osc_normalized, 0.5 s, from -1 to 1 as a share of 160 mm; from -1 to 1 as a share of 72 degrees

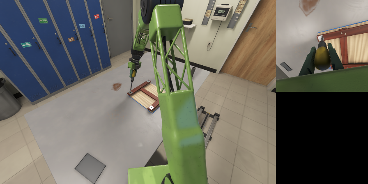R 848 163 189, -7 19 -98, 62 -76 -20, 34. Base. Head -5 42. Camera 24 187 748, 74 -7 -67, -9 -100 0

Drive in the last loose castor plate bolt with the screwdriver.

[-0.002, 0.001, -0.025, 0.000, 0.000, 0.000, 0.57, 0.000, 0.000, 0.000, 0.000, 0.000]
